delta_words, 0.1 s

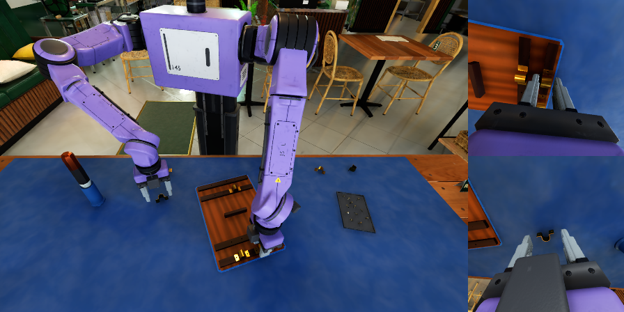R -238 582 446, 0 100 0, -93 -1 -37, 60. L 92 603 280, 0 100 0, 34 0 -94, 30. Base. Camera 634, 1 68 74, 100 -2 0

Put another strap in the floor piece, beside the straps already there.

L left 1 up 10 away 1 B500500500
